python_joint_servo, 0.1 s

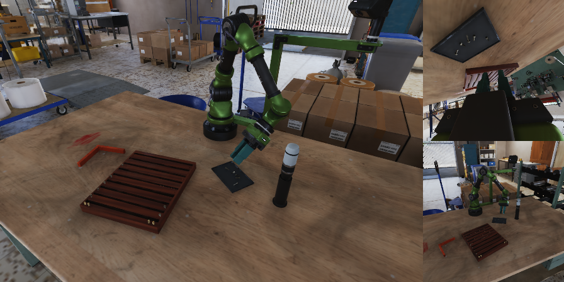R joints -40 23 25 122 -83 79 -47, 287 218 111, 57 -41 -71, 71 68 18, 22. Camera 871 459 586, -72 -42 -54, -51 86 1
arm.servo_j([-0.700, 0.396, 0.438, 2.123, -1.449, 1.371, -0.818])
arm.gripper.move(0.022)

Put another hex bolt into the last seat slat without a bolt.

arm.servo_j([-0.805, 0.552, 0.383, 2.121, -1.622, 1.438, -0.814])
